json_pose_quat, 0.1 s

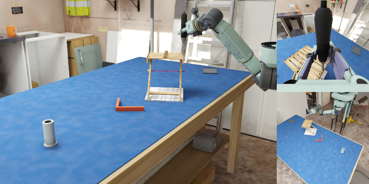R 756 -322 326, 82 -47 -34, -49 -87 2, 28. Base. Camera 27 1085 529, 56 -77 -32, -81 -58 -1
{"arm": {"position": [0.756, -0.322, 0.326], "rotation": [0.152, 0.793, -0.204, 0.554], "gripper": 0.028}, "base": [0.000, 0.000, 0.000]}

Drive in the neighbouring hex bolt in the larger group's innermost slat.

{"arm": {"position": [0.759, -0.320, 0.321], "rotation": [0.148, 0.794, -0.206, 0.553], "gripper": 0.001}}
